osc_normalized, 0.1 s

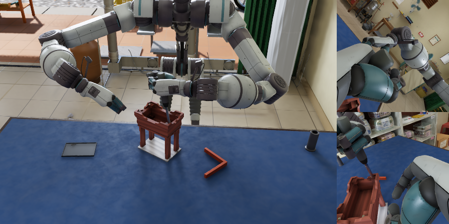R 669 -222 1026, -44 49 -75, 74 67 0, 3, tips 25 42 133, 27 75 135, 9 55 93. L 596 -96 1124, -80 -58 -16, -60 80 5, 0, tips 48 -80 125, 30 -52 80, 8 -50 80. Base. Camera 1868 71 1803, -83 -7 -55, -8 100 0

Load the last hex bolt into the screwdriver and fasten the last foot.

[0.000, 0.000, 0.000, 0.000, 0.000, 0.000, 0.96, 0.000, 0.000, 0.000, 0.000, 0.000, 0.000, 0.000, 0.000, 0.000, -0.030, -0.041, -0.037, 0.062, -0.039, -0.002, 1.00, 0.000, 0.000, 0.000, 0.000, 0.000, 0.000, 0.000, 0.000, 0.000, 0.000, 0.000, 0.000]
